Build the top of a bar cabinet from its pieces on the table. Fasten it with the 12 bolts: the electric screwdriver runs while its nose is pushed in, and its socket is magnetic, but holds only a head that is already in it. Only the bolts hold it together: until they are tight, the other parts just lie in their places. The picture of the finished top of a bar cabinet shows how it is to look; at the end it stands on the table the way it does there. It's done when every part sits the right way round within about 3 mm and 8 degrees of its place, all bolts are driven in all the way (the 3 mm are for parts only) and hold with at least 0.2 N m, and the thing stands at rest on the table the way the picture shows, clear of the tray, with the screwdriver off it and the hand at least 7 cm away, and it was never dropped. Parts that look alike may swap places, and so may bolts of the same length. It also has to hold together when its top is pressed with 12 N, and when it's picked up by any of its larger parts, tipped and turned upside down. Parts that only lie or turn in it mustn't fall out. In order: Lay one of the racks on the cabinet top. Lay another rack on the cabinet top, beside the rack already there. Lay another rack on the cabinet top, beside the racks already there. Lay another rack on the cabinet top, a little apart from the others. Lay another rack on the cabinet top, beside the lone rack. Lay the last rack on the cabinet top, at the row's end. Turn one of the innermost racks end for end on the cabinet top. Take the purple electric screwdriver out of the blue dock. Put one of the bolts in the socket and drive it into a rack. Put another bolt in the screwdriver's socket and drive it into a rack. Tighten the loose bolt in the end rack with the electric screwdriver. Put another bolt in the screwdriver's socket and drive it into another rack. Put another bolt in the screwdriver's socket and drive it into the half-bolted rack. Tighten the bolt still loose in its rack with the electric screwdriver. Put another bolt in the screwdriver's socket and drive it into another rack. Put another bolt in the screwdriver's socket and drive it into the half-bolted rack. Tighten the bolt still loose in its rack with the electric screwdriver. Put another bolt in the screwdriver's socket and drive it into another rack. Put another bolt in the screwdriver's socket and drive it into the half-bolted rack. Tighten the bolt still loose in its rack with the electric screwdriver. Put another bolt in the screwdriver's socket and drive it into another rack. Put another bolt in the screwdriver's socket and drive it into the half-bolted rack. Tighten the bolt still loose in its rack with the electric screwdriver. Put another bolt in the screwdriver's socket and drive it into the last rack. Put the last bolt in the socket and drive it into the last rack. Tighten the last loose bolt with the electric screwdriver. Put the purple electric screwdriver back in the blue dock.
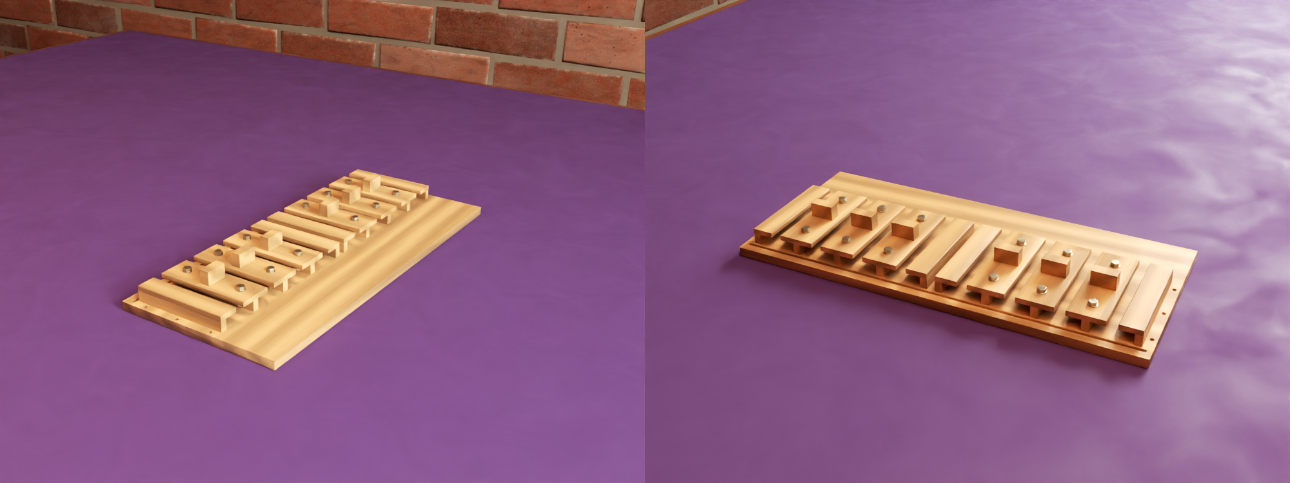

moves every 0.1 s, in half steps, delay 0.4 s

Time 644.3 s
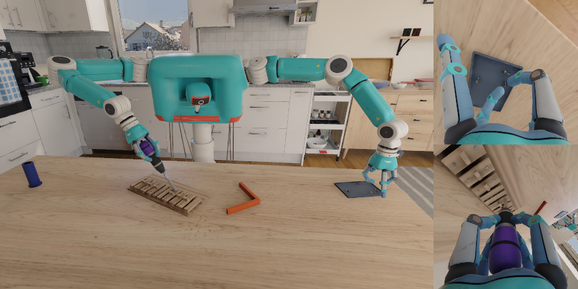C524 R438596445551584483582446479029t500479623i520500622m500521622r480500622e352523485 L648627438500600500593500464013t500513611i593500612m500487611r408500612e616528486

Rt499523487i474496485m495470481r531497480 L499508502
Rt499523487i474496485m495470481r531497480 L497504503
Rt499523487i474496485m495470481r531497480 L494502505
Rt499523487i474496485m495470481r531497480 L494502505
Rt499523487i474496485m495470481r531497480 L496502505
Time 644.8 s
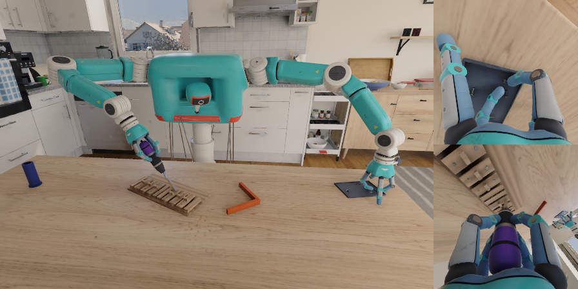C524 R438596445551584483582446479029t500479623i520500622m500521622r480500622e352523485 L648634438500600499591499459013t500513611i593500612m500487611r408500612e615534484

Rt499523487i474496485m495470481r531497480 L498504506
Rt499523487i474496485m495470481r531497480 Lm500499501
Rt499523487i474496485m495470481r531497480 Lm500498501
Rt499523487i474496485m495470481r531497480
Rt499523487i474496485m495470481r531497480 Lt500501501
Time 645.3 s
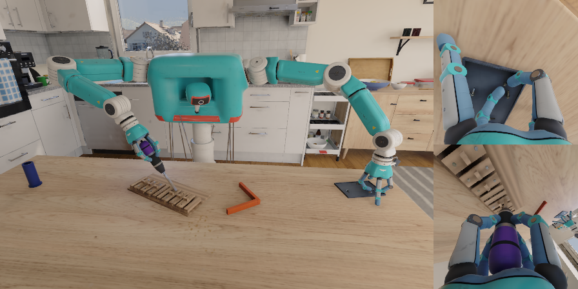C524 R438596445551584483582446479029t500479623i520500622m500521622r480500622e352523485 L647635439501600499591499459011t500513611i593500612m500488610r408500612e615534485

Rt499523487i474496485m495470481r531497480 Lm500498502
Rt499523487i474496485m495470481r531497480 Lm500497502
R499492502t499523487i474496485m495470481r531497480 L499502504
R497488503t499523487i474496485m495470481r531497480
R493480504t499523487i474496485m495470482r531497480 Lm500497503
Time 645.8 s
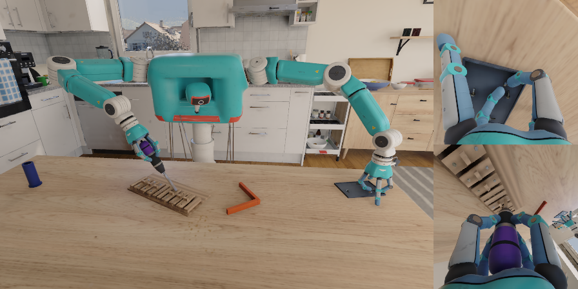C524 R438596445551584483582446479029t500479623i520500622m500521622r480500622e352523485 L647635439501600499591499459011t500513610i593500611m500488610r408500612e615534485

R491472502501500502500t499523487i474496485m495470482r531497480 Lt500502502
R500464494503500509500t499523487i474496485m495470482r531497480 Lm500496503
R515462477508502521500t499523487i474496485m495470481r532497479
R537460459513504535500t499523487i474496485m495470481r532497480e583454437
R551460446516504546500t499523487i474496485m495470481r531497480
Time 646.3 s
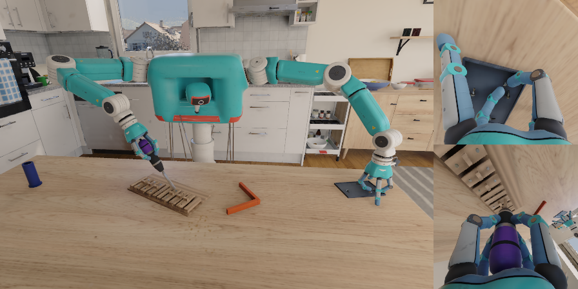C524 R437594445551584483582447479029t500479623i520500622m500521622r480500622e351522486 L647635439501600499591499459012t500513611i593500611m500488610r408500612e615534485

R559466440518504553500t499523487i474496485m495470481r531497480
R561474443517504549500t499523487i474496485m495470481r532497479
R545494461513504535500t499523487i474496485m495470481r532497479 Lm500496503
R525504478506502521500t499523487i474496485m495470481r532497479
R509508490t499523487i474496485m495470481r531497480 Lt500502502
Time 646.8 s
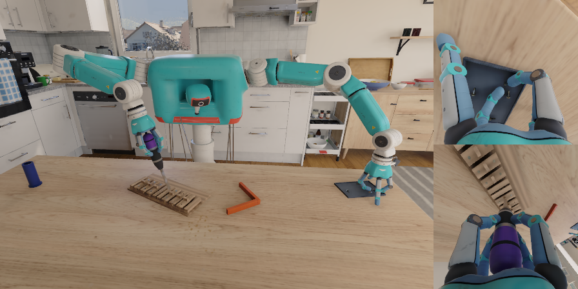C524 R444586436524597492593475473029t500479623i520500622m500521622r480500622e366513475 L646635439501600499591499459013t500513611i593500611m500487611r408500612e615534485

R503506497499500504500t499523487i474496485m495470481r531497480
Rt499523487i474496485m495470481r532497479
R502496501498500499500t499523487i474496485m495470481r532497479
Rt499523487i474496485m495470481r532497479 Lt500502502
Rt499523487i474496485m495470481r531497480
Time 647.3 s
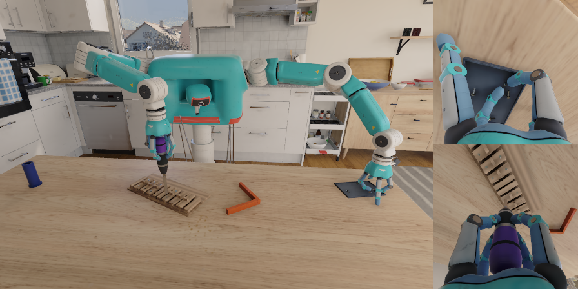C524 R451586428501600500595499470029t500479623i520500622m500521622r480500622e392512464 L647635439501600499591499459013t500513611i593500611m500487611r408500612e615534485

Rt499523487i474496485m495470481r531497480
Rt499523487i474496485m495470481r532497479
Rt499523487i474496485m495470481r532497479
Rt499523487i474496485m495470481r532497479 Lm500497503
Rt499523487i474496485m495470481r532497480 Lm500497504
Rt499523487i474496485m495470481r531497480
Rt499523487i474496485m495470481r532497480
Rt499523487i474496485m495470481r532497479 Lt500502502
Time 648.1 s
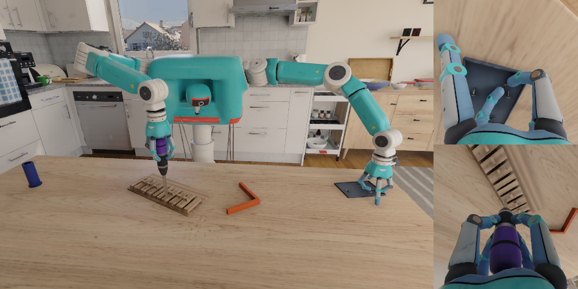C524 R451587428501600499595499470029t500479623i520500622m500521622r480500622e392512464 L646635439501600499591499459013t500513611i593500611m500487611r408500612e615534485

Rt499523487i474496485m495470481r532497479
Rt499523487i474496485m495470481r532497480 Lm500496503
Rt499523487i474496485m495470481r531497480
Rt499523487i474496485m495470481r532497480
Rt499523487i474496485m495470481r532497480
Rt499523487i474496485m495470481r532497480
R502496501t499523487i474496485m495470481r532497479 Lt500502501
R504500499t499523487i474496485m495470481r532497479
R504502499t499523487i474496485m495470481r532497480
R502504501t499523487i474496485m495470481r531497480
R500504500t499523487i474496485m495470481r532497480
R502502501t499523487i474497485m495470481r532497479 Lm500495503
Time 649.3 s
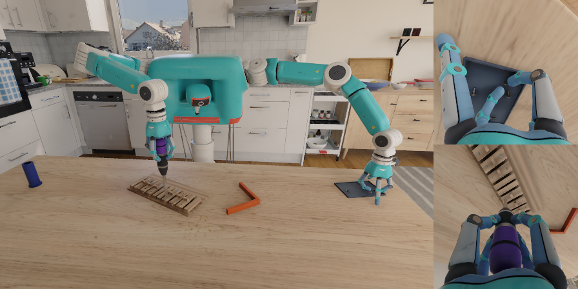C524 R451587428501600499595499470029t500479623i520500622m500521622r480500622e392512464 L646634439500600499591499459013t500513611i593500611m500487611r408500612e615534485

R502502501t499523487i474497485m495470481r532497479 Lt500501501
R501502502t499523487i474497485m495470481r532497480
R499506502t499523487i474497485m495470481r531497480
R499506502t499523487i474497485m495470481r531497480
R499506502t499523487i474497485m495470481r531497480 L499504502502500501500
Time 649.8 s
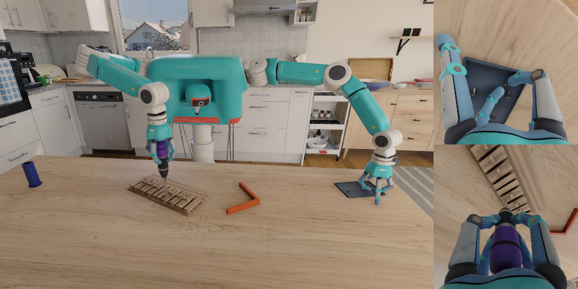C524 R452589427501600499595499470029t500479623i520500622m500521622r480500622e393514464 L646634439500600499591499459013t500514611i593500611m500487611r408500612e615534485

R501506502t499523487i474497485m495470481r531497480
R501508502t499523487i474497485m495470481r532497479
Rt499523487i474497485m495470481r532497480 Lt500501501
Rt499523487i474497485m495470481r531497480
Rt499523487i474497485m495470481r531497480
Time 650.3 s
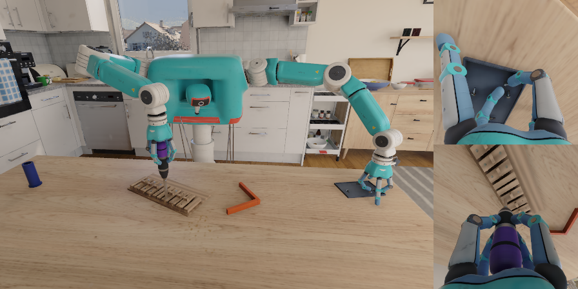C524 R452590427501600499595499470029t500479623i520500622m500521622r480500622e393514464 L647635439500600499591499459013t500513611i593500611m500487611r408500612e615534485

Rt499523487i474497485m495470481r531497480
Rt499523487i474497485m495470480r532497479
Rt499523487i474497485m495470480r532497479 Lm500496503
Rt499523487i474497485m495470481r531497480 Lt500495500m500503501
Rt499523487i474497485m495470481r531497480 Lm500505500
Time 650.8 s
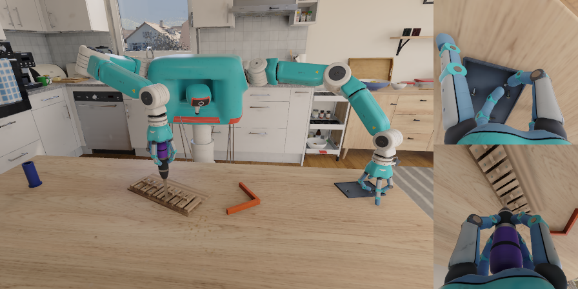C524 R452591427501600499595499470029t500479623i520500622m500521622r480500622e393515464 L647635439500600499591499459013t500513611i593500611m500487611r408500612e615534485

R499504502t499523487i474497485m495470481r531497480
Rt499523487i474497485m495470481r532497480 L499504502t500495500m500505500
R500504500t499523487i474497485m495470481r531497480 Lt500496501m500504501
Rt499523487i474497485m495470481r531497480 Lt500501501m500500501
Rt499523487i474497485m495470481r531497480 Lt500499499i502500498m500503498r497500497
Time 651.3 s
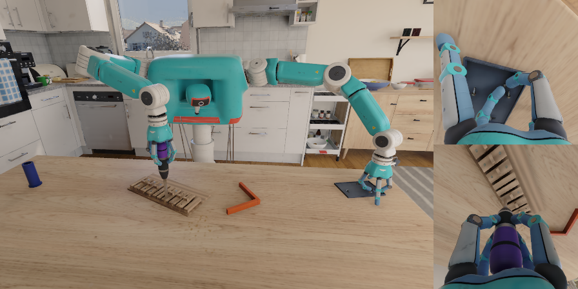C524 R452591427501600499595499470029t500479623i520500622m500521622r480500622e393515464 L646635439500600499591500459006t500509611i593500611m500490611r408500612e615534485

R499504502t499523487i474497485m495470481r532497479 Lt500499498i500500499m500504497r499500499
Rt499523487i474497485m495470481r532497479 Li499500501r501500500
R499504502t499523487i474497485m495470481r531497480 Li499500501r501500501
Rt499523487i474497485m495470481r531497480 Li499500501
Rt499523487i474497485m495470481r531497480
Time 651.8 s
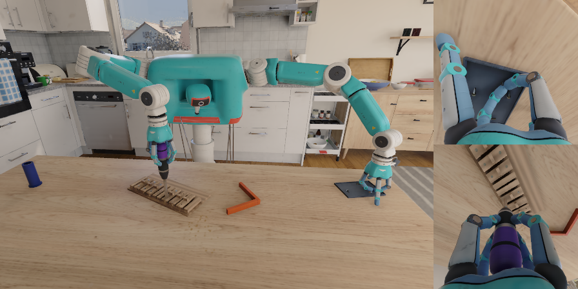C524 R452591427501600499595499470029t500479623i520500622m500521622r480500622e393515464 L646635439500600499591499459000t500506610i593500611m500493610r408500612e615534485

Rt499523487i474497485m495470481r531497480 L499500502i498500501r501500501
R499504502t499523487i474497485m495470481r531497480 L499496502
Rt499523487i474497485m495470481r531497480 L499494502t500498499i498500501
Rt499523487i474497485m495470481r531497480 L500488500t500497499i495500504m500504498r502500501
R499504502t499523487i474497485m495470481r531497480 L500484500t500497498i494500504m500505497r502500502
